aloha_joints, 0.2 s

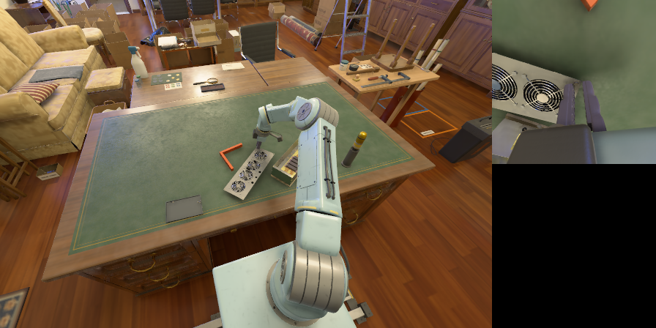R joints 31 70 35 69 -46 58 -84, 695 -122 799, 4 17 -99, 95 -30 -1, 12. Torso joints 540. Base. Camera 14 161 1523, 62 -20 -76, -30 -95 0
[0.537, 1.227, 0.614, 1.197, -0.805, 1.006, -1.471, 0.17, 0.540, 0.000, 0.000, 0.000]

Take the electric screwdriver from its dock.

[0.542, 1.206, 0.617, 1.214, -0.802, 1.011, -1.469, 0.17, 0.540, 0.000, 0.000, 0.000]
